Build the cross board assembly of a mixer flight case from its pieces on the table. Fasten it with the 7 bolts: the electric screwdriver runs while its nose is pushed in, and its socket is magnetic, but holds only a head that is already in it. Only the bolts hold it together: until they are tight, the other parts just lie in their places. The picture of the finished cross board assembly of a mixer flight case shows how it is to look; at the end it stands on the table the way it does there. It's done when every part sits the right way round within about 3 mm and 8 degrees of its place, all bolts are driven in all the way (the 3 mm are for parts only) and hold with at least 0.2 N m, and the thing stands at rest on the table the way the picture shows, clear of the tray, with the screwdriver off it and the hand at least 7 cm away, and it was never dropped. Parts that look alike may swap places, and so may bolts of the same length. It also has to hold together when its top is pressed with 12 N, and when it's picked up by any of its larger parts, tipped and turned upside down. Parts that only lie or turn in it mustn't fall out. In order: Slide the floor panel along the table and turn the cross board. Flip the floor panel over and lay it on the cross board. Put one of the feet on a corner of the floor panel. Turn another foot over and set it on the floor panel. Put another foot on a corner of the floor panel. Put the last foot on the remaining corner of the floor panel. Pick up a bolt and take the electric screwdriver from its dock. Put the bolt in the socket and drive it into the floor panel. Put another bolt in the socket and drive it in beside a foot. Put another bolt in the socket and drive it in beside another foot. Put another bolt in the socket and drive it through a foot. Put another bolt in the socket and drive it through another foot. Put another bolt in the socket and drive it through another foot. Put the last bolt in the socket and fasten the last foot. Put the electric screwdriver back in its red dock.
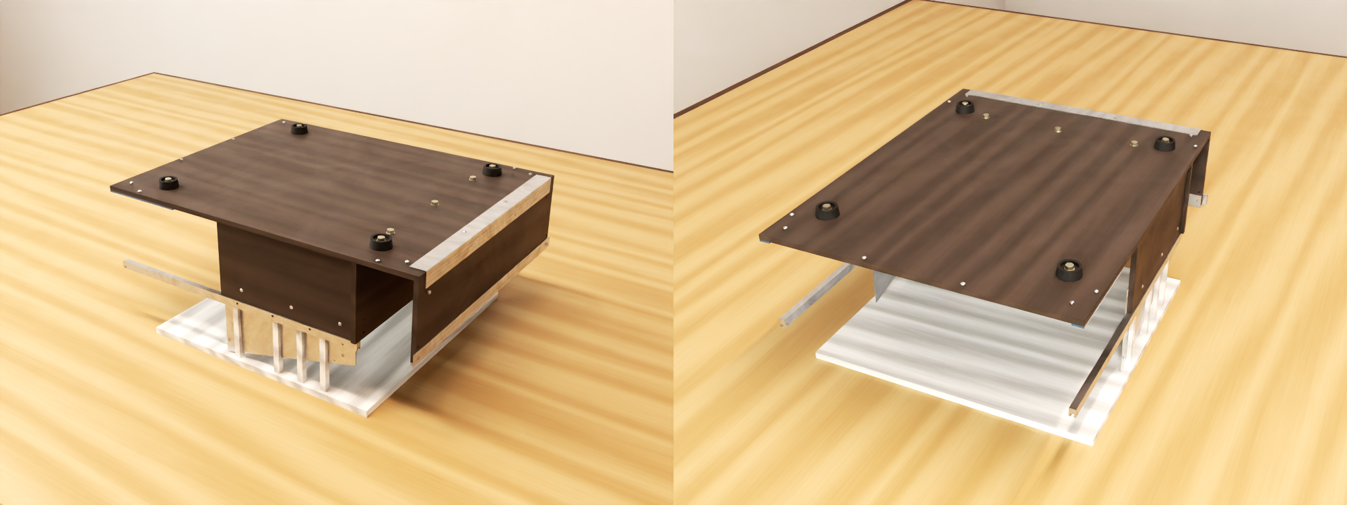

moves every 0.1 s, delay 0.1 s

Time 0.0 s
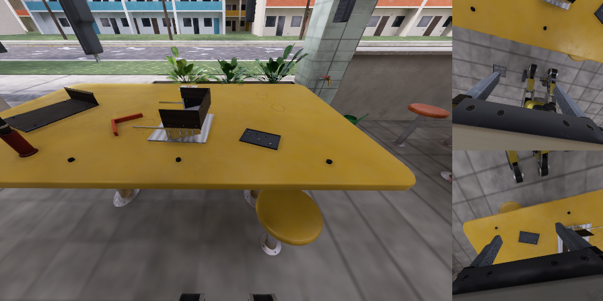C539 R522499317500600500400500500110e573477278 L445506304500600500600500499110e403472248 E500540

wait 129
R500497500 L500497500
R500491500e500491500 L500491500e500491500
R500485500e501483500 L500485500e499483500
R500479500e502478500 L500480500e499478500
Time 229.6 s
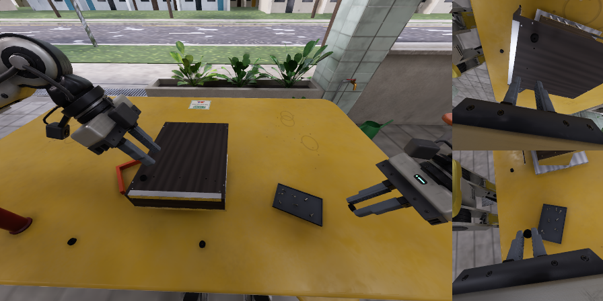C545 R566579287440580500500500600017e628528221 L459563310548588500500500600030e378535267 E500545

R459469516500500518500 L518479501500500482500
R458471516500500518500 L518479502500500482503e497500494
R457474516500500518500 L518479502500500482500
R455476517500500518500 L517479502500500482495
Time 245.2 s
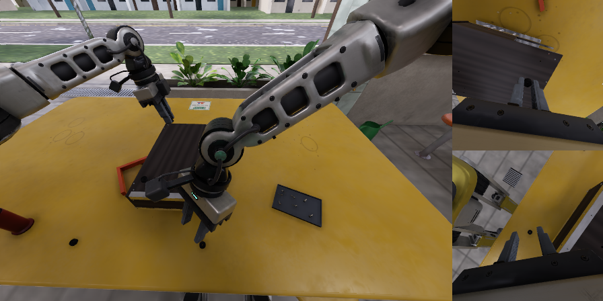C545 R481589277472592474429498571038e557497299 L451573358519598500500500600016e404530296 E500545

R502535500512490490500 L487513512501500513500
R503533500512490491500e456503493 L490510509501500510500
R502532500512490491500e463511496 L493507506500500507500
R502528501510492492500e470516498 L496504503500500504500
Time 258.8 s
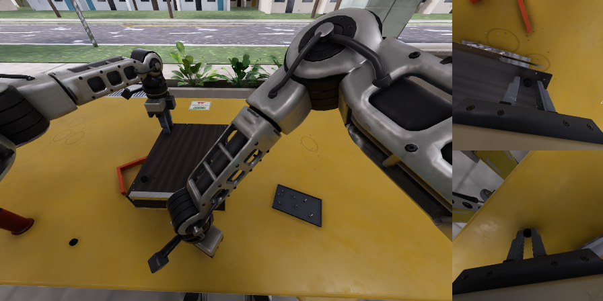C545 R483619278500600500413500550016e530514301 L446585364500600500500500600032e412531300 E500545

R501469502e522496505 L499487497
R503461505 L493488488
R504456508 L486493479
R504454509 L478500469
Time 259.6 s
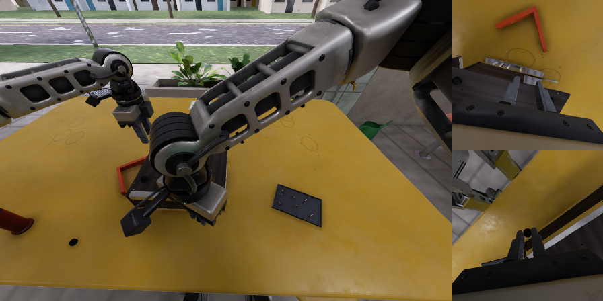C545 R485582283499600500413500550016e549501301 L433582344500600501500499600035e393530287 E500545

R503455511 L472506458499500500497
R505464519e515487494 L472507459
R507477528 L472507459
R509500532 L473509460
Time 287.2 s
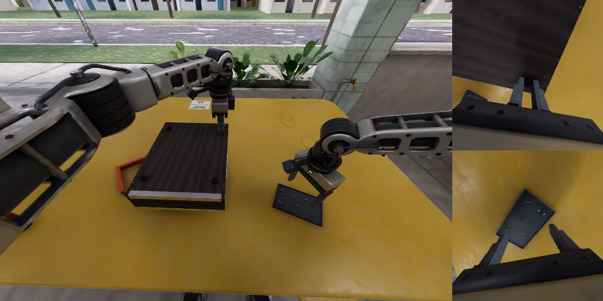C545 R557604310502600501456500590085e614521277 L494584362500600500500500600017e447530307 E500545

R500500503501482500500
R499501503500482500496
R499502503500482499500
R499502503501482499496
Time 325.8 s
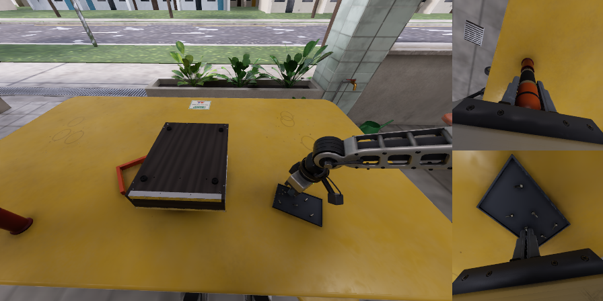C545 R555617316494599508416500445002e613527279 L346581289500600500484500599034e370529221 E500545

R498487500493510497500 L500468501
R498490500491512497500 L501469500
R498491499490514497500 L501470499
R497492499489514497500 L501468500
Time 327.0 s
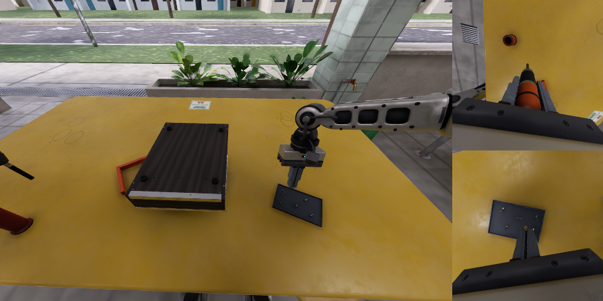C545 R551603315496594466400497504002e603524289 L363553312505600503506496600034e370528243 E500545

R495492500489514502500 L538494534502512497500
R494491500490515502500 L540492533502512498500
R495491500490515502500 L542492532502512498500e512496531
R495490501490514503500 L543490530502512498500
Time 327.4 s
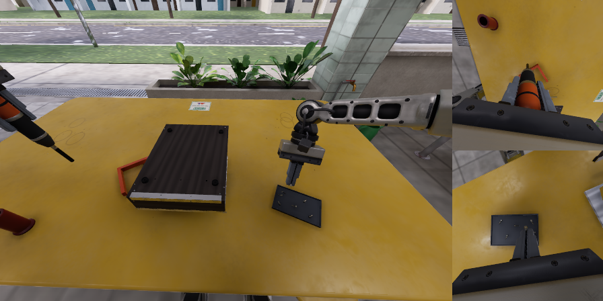C545 R548601315485587454404497526002e601526291 L379552327510599504524494597034e373528257 E500545

R494490501489514504500 L543489527502512499500
R494490501490515504500 L545490525502512499500e516491527
R494490500490515504500 L546490523502512499500
R494489501491514505500e504503497 L546489520501512499500e518486523
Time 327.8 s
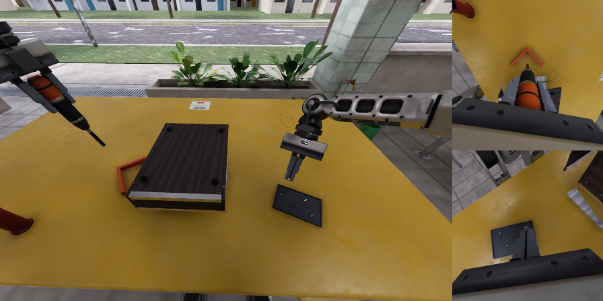C545 R546595315469578446412498547002e602526290 L398547339512599505541491591034e380523270 E500545

R492489502491514506500 L547489518501512499500
R492490502492515507500 L549489516501512500500e521487523
R493490502492515508500 L551489514501512500500e522485521
R493490502493514509500 L552489511501512500500e524483519
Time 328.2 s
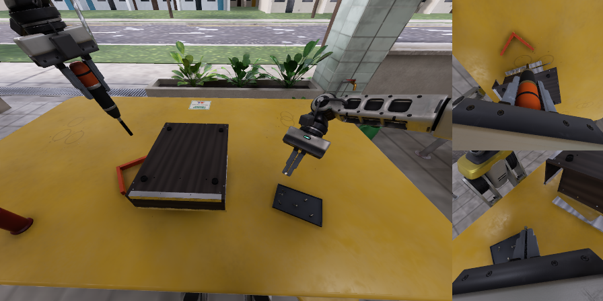C545 R543590316450567445424497565002e604529289 L419543346513599503556489582034e388518281 E500545

R492491503493514509500 L551490508501512500500
R492491505494515509500 L551490506501512500500
R492491505494515509500 L551489503501511500500
R490491505495514510500 L551491500501511501500e526487514
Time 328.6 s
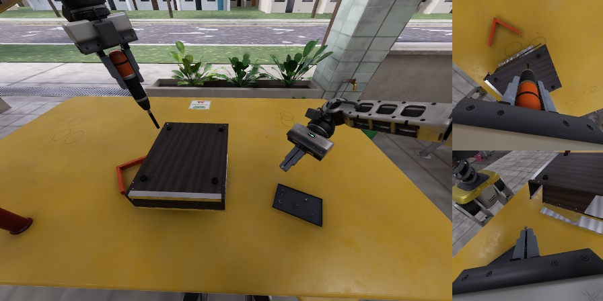C545 R539586318431554452441496581002e608531285 L442539350514599502570489570034e399512290 E500545

R490492506496514510500 L550491497501512501500e527483511
R491493506496515510500 L550491496501512501500
R491493506496515511500 L550492494501511502500
R491493507496515511500 L550493491501511502500
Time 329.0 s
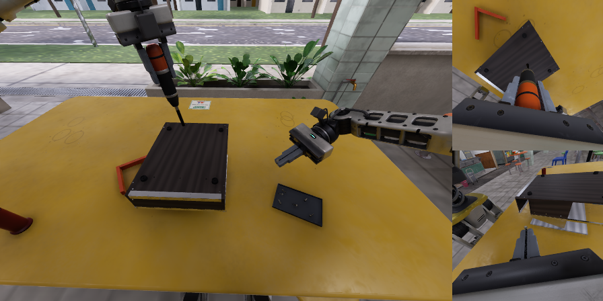C545 R535583320417541463458494590002e612534280 L461536349512599501580489559034e412507296 E500545

R491493507496514511500 L549494487501512502500
R491493506496514511500 L548494486500512502500
R491493507497514510500 L548495484500511502500
R492494507497514510500e506505490 L548497482501511503500
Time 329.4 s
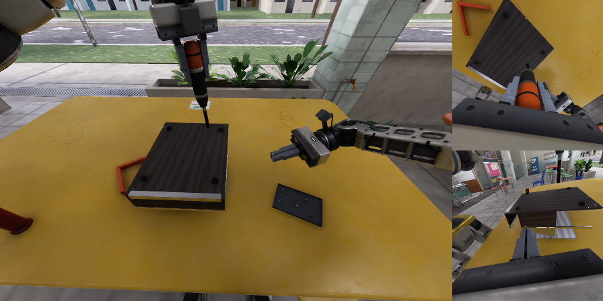C545 R531579324404523483482495598002e615538275 L485533343508600500591492542034e426504300 E500545

R493494507496513509500 L547498480501511503500e534486499
R495495506497511508500 L546498479500511503500e535483496
R496496504498509506500 L541499479500510503500
R497497502498506504500 L535500480501509503500
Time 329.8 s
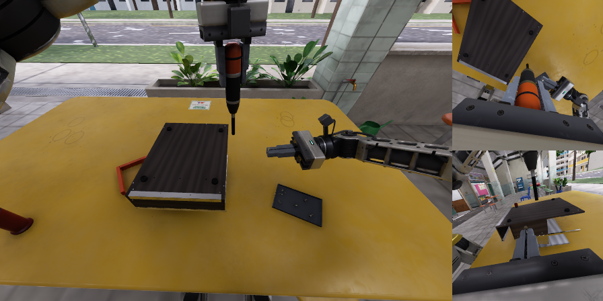C545 R528578326401511499498498600002e617541272 L503533336504600500596496528034e441499300 E500545

R498498502499504503500 L526500484501507502500
L518500489500505501500
L510500493500503501500
L504499497
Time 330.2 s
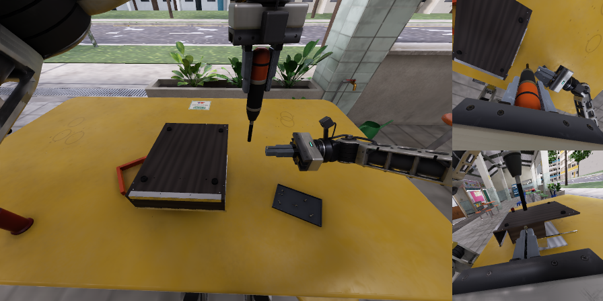C545 R528577327400507505505500600002e618542270 L515534329500600500599500517034e451498299 E500545

hold
L500499500
hold
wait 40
R498500500
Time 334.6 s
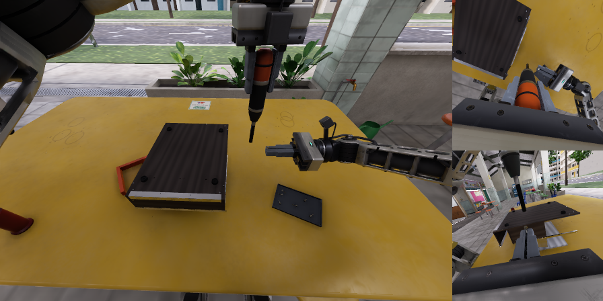C545 R528577327400507505505500600002e618542270 L516534328500600500599500517034e453498299 E500545

R491500500
R483500500
R478500501
R476500502
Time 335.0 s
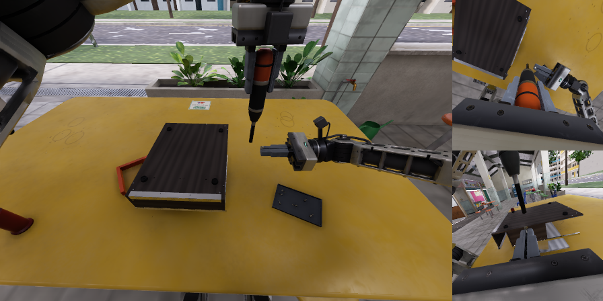C545 R523577327400507505505500600002e617543272 L516534328500600500599500517034e453498299 E500545

R480500502
R486500501
R493500500
hold
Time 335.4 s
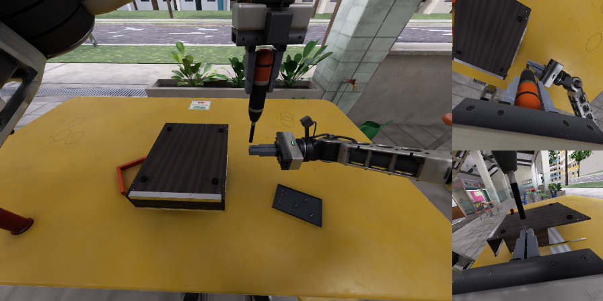C545 R515577328400507505505500600002e614545276 L516534328500600500599500517034e453498299 E500545

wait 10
R500497500
R501491500
R502488500
R501490500
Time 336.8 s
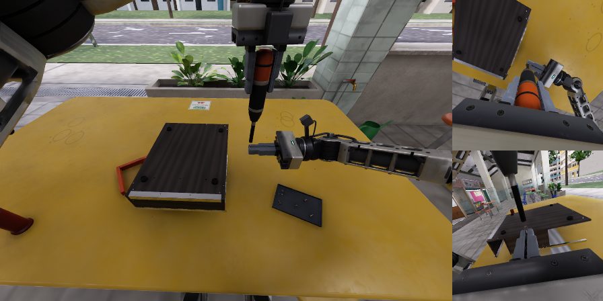C545 R515575328400507505505500600002e614544275 L516534328500600500599500517034e453498299 E500545

R500493500
hold
hold
hold
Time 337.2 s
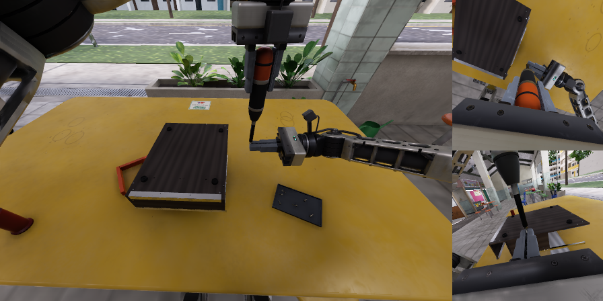C545 R515573328400507505505500600002e615543275 L516533328500600500599500517034e453498299 E500545

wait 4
R499499500
R498499500
R498499500
R499500500
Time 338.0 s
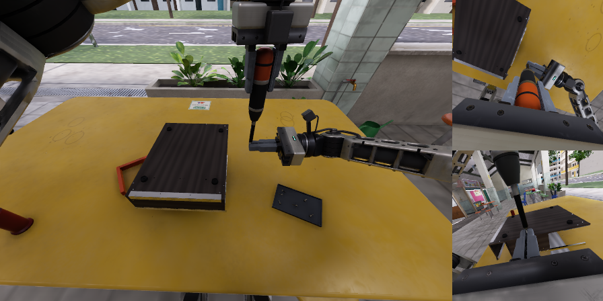C545 R515573328400507505505500600002e615543275 L516534328500600501599500516034e453498299 E500545

R499500500
R498500500
hold
hold
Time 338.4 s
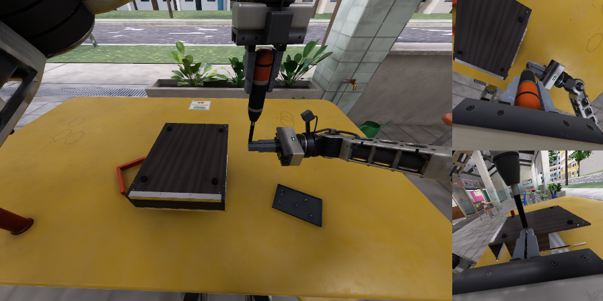C545 R514573328400507505505500600001e614543275 L516534328499600501599501517034e453498299 E500545

R501499499500500496500
R503499499500500493500
R503499500500500492500
R503499500499500493500 L500500500500498499500
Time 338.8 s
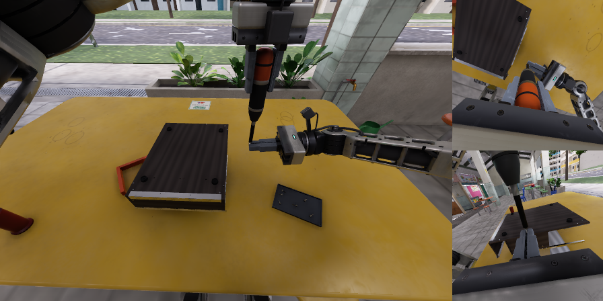C545 R515573328401514505505500600001e615541275 L516534328500600500599500516034e453498299 E500545

L500500500500486499500
L500500500500473500500
L500500500500465500500
L499500500500461500500
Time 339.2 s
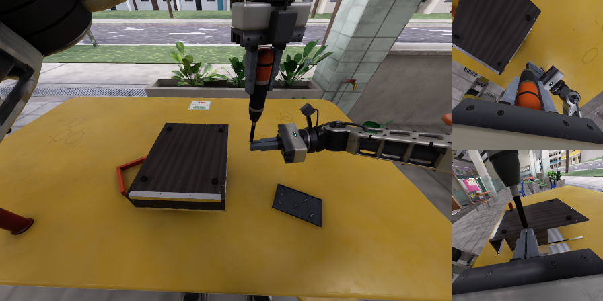C545 R516573328402519505505500600001e615538275 L516534328500600500591500542034e452497299 E500545

L499500500500458500500
L499500500500458500500e500493495
Re500497501 L499500500500458500500
L499500500500462500500
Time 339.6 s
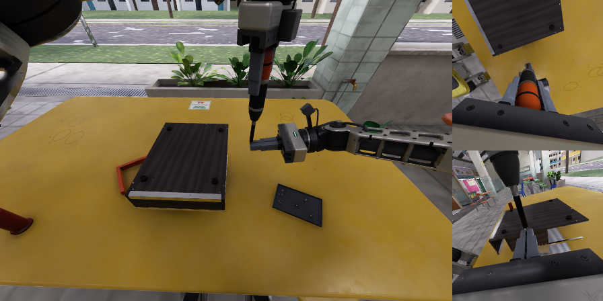C545 R516572328402519505505500600001e615538275 L516533328500600500550500587034e452494297 E500545

R500498500501500499500 L499500500500482501500
R500498500500500498500 L500500500500505501500
L500500499501520500500
L500501499501528500500
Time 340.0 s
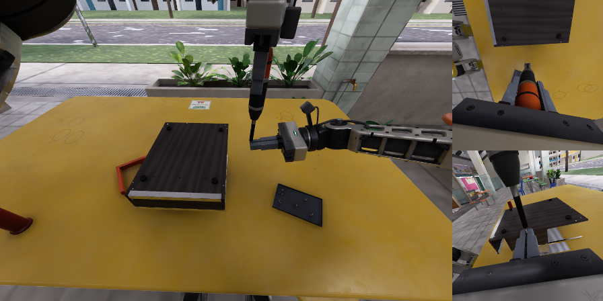C545 R516572328402521505505500600002e615536276 L516533328500600500535500594034e452493297 E500545

L500501500500534500500
L500501501499538501500
L500501501500541500500
L500500500500539500500
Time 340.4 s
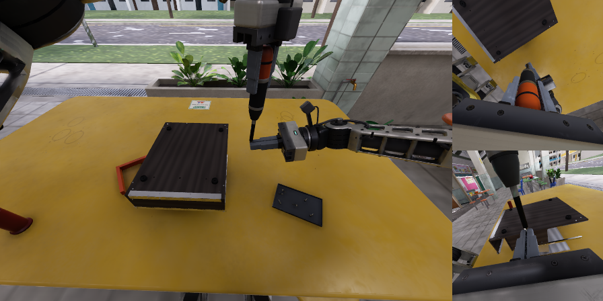C545 R516572328402521505505500600001e615535276 L516533328500600500577500564034e452495298 E500545

L500500500500524500500
L500501500500509501500
hold
hold
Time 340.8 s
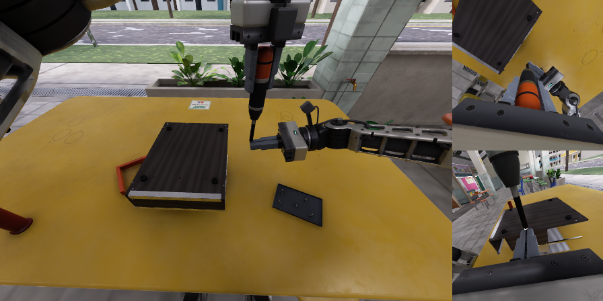C545 R516572328402521505505500600001e615535276 L516533328500600500593500538034e452497299 E500545

hold
L500500500
R500500500500500499500
L500500500500494500500
L500500499500481500500
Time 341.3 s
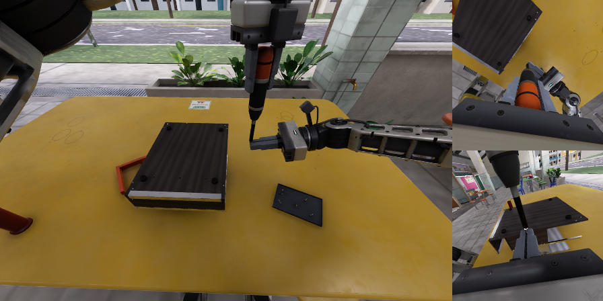C545 R516572328403522505505500600001e615535276 L516533329500600500592500539034e453497299 E500545

L500499499500469500500
L500499499500462500500e498492496
L500499499500459500500
L500500499500458500500
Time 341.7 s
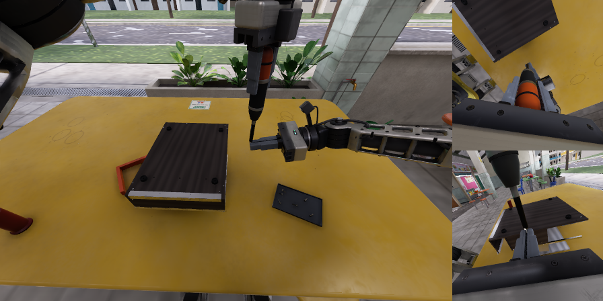C545 R516572328403522505505500600002e615535276 L516533328500600500570500571034e452495298 E500545

L500500500500458500500
L499500500500458500500
R500499499 L499499500500469500500
R501499499500500501500 L500499500500492500500
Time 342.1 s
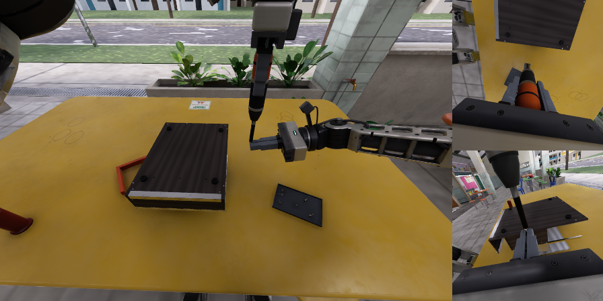C545 R516572328403522505505500600001e615535276 L515533328500600500509500600034e452493296 E500545

R501499500 L500500500500512500500
R501499500500500501500 L500500500501524500500
L499500500501531500500
L500500500500536501500
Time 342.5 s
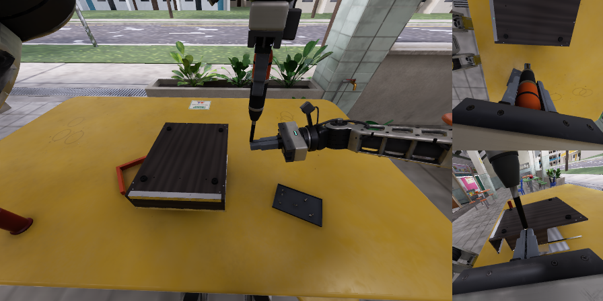C545 R516572328402521505505500600001e615536276 L516533328501600500528500596034e452493297 E500545

L500500501500539501500
L500500500500541500500e500503501
R500499500 L499500500500533500500
L499500500500517501500
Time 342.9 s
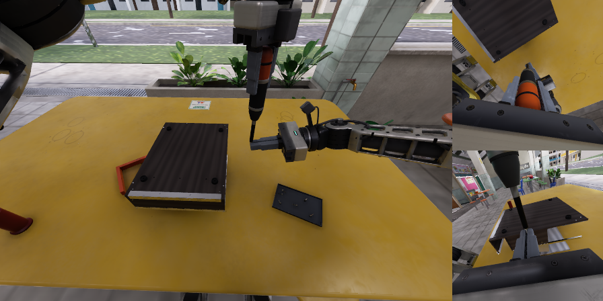C545 R516572328402521505505500600002e615535276 L516533328501600500576499565034e452495298 E500545

L500500500500505501500
hold
hold
R500500500
R500502500500500502500
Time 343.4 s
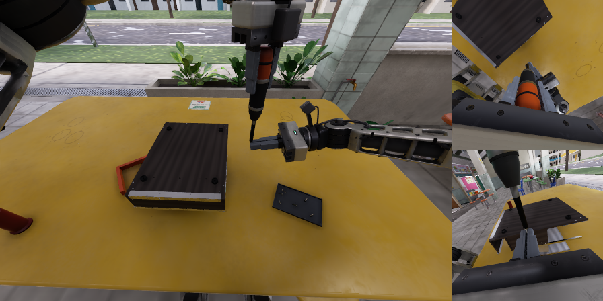C545 R516572328402521505505500600002e615536276 L516533328500600500581500558034e452496298 E500545

R500505499
R500506499501500503500
R500506500501500505500
R500506500500500507500
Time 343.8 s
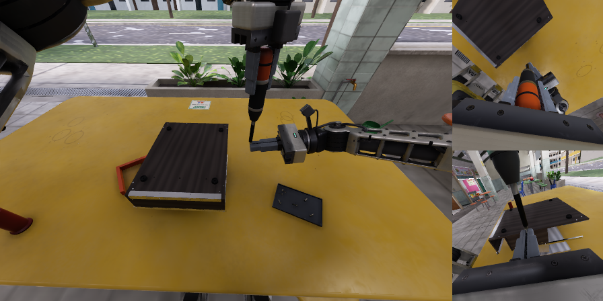C545 R516574328402518505505500600002e615538276 L516534328500600500581500558034e452496298 E500545

R499506500500500507500
R499505500500500506500
R500504500500500504500
hold
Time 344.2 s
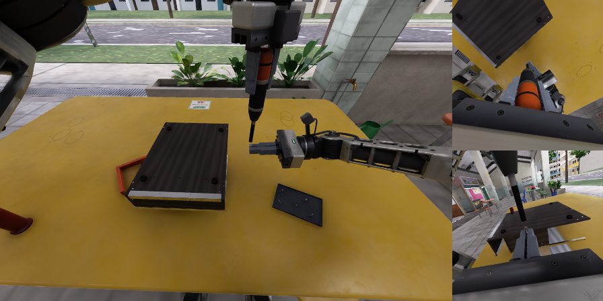C545 R516576328400508505505500600002e614543276 L516533328500600500581500558034e452496298 E500545

hold
hold
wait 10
R500497500
R499491500
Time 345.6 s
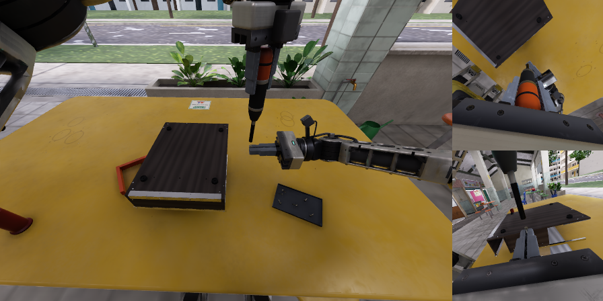C545 R516577328400507505505500600002e614544276 L516533328500600500581500558034e452496298 E500545

R499488500
R500489500
R500493500
hold
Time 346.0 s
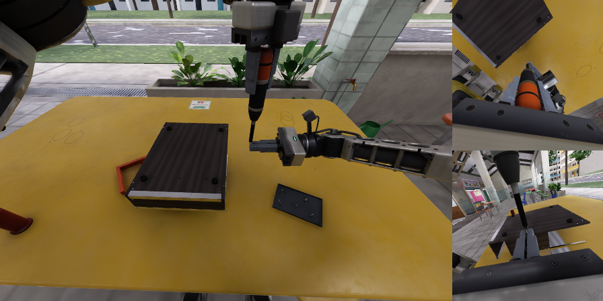C545 R516573328400507505505500600002e615542275 L516533328500600500581500558034e452496298 E500545

R500498500
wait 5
R499499500
R498499500
R497499500
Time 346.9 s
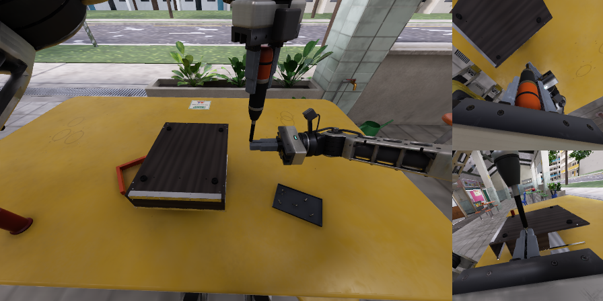C545 R515572328400508505505500600002e615542275 L516533328500600500581500558034e452496298 E500545

hold
R498499500
R498499500
hold
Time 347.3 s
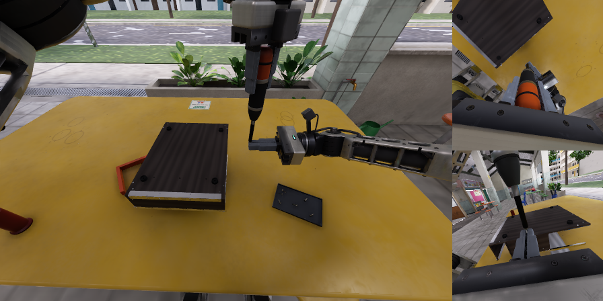C545 R515572328400507505505500600002e615542275 L515533328499600500581500558034e453495298 E500545

hold
R500499500500500497500
R501500500500500494500
R502499500500500493500
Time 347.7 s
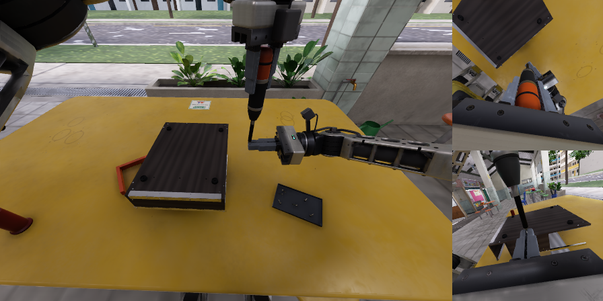C545 R514572328401509505505500600002e615542276 L515533328499600500581501558034e453495298 E500545

R503499500500500493500 L500500499500499499500
R502499500500500495500 L500499499500489499500
L500500500500476499500
L500500500499466499500
